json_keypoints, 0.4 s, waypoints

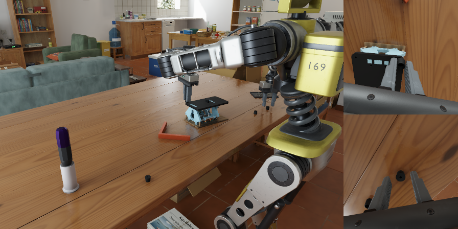R 273 -424 32, 0 1 -100, -65 -76 0, 36. L 478 -2 114, 1 1 -100, 94 -34 1, 16. Base. Camera -296 889 520, 65 -66 -38, -71 -70 1
{"right": {"points": [273.6, -424.2, 151.7, 291.5, -402.1, 31.7, 255.1, -445.1, 31.6]}, "left": {"points": [476.7, -2.5, 233.6, 494.7, -7.6, 113.7, 461.1, 4.4, 113.4]}, "base": [0.0, 0.0, 0.000]}

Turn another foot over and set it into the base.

{"right": {"points": [273.2, -423.8, 142.7, 283.9, -410.9, 22.7, 262.7, -436.2, 22.7]}, "left": {"points": [476.2, -2.4, 229.9, 490.9, -6.7, 109.9, 462.0, 3.7, 109.9]}, "base": [-0.2, -0.1, 0.000]}
